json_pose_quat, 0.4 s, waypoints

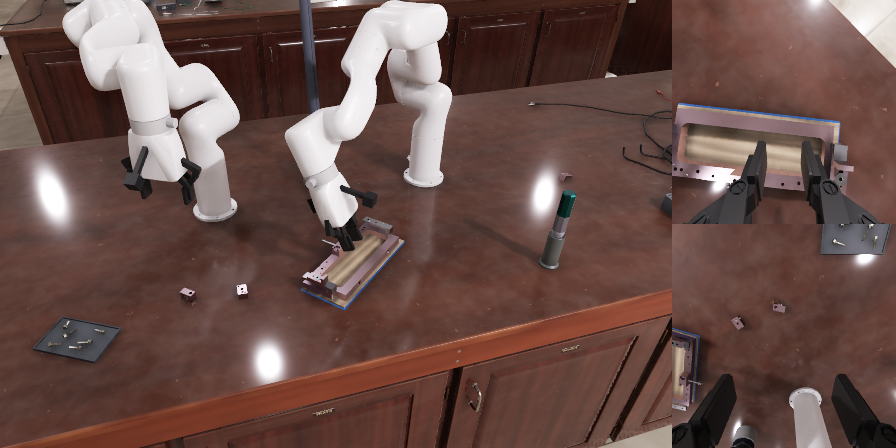R 390 -424 271, 0 0 -100, -50 -87 0, 89. L 456 -45 126, 30 32 -90, 73 -68 1, 34. Camera 1365 -339 839, -78 23 -58, 28 96 0
{"right": {"position": [0.390, -0.424, 0.271], "rotation": [0.000, 0.966, -0.258, 0.000], "gripper": 0.089}, "left": {"position": [0.456, -0.045, 0.126], "rotation": [0.088, -0.892, -0.391, -0.208], "gripper": 0.034}}

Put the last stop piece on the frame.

{"right": {"position": [0.391, -0.424, 0.271]}, "left": {"position": [0.408, 0.099, 0.123], "rotation": [0.067, -0.865, -0.483, -0.120]}}
